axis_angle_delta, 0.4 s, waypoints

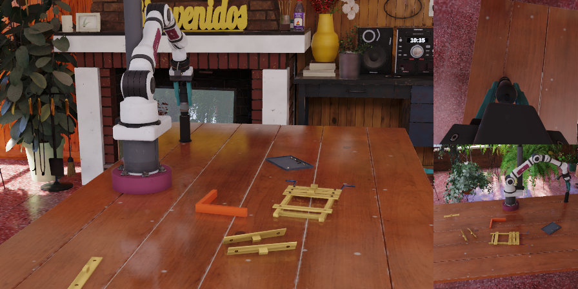R -21 578 148, -1 32 -95, 100 4 0, 33. Camera 556 -1611 514, -20 95 -23, 98 20 -1

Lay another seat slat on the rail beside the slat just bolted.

position: -0.1 -0.1 -0.1; rotation: -0.94 -0.35 0.02 0.5; gripper: 5.5
